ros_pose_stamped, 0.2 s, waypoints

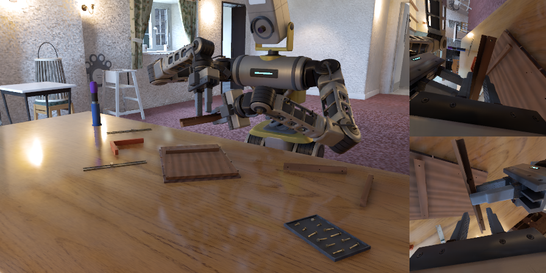R 461 -19 948, 35 28 -89, 23 90 37, 38. L 430 7 925, -23 -90 -38, 10 37 -93, 24. Base. Camera 1312 636 1151, -77 -59 -26, -61 79 0
right_pose: {position: {x: 0.4605, y: -0.0191, z: 0.9477}, orientation: {x: 0.147, y: 0.962, z: 0.170, w: 0.156}}
right_gripper: {position: 0.0384}
left_pose: {position: {x: 0.4300, y: 0.0070, z: 0.9248}, orientation: {x: -0.105, y: -0.824, z: 0.553, w: 0.066}}
left_gripper: {position: 0.0240}
base: {forward: 0.0000, left: 0.0000, turn_left: 0.000}

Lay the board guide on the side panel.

right_pose: {position: {x: 0.4640, y: -0.0157, z: 0.9382}, orientation: {x: 0.148, y: 0.962, z: 0.169, w: 0.157}}
left_pose: {position: {x: 0.4300, y: 0.0070, z: 0.9249}, orientation: {x: -0.105, y: -0.824, z: 0.553, w: 0.066}}
left_gripper: {position: 0.0146}
